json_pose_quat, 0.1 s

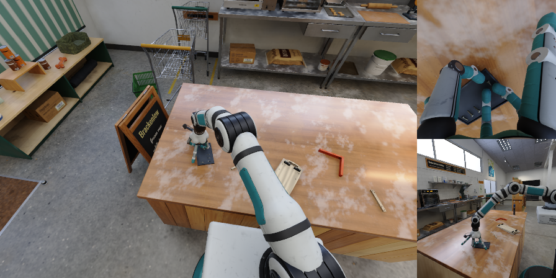R 654 353 10, 6 7 -100, 22 -97 -5, 22, tips 0 -19 132, 111 -36 131, 11 16 133, -11 15 132, -112 -37 130. Base. Camera 18 201 900, 61 9 -78, 15 -99 0
{"arm": {"position": [0.654, 0.353, 0.010], "rotation": [0.031, -0.993, -0.108, -0.033], "gripper": 0.022, "thumb": [0.000, -0.019, 0.132], "index": [0.111, -0.036, 0.131], "middle": [0.011, 0.016, 0.133], "ring": [-0.011, 0.015, 0.132], "little": [-0.112, -0.037, 0.130]}, "base": [0.000, 0.000, 0.000]}

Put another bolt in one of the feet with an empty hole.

{"arm": {"position": [0.655, 0.353, 0.024], "index": [0.113, -0.036, 0.129], "ring": [-0.012, 0.015, 0.132], "little": [-0.112, -0.037, 0.129]}}
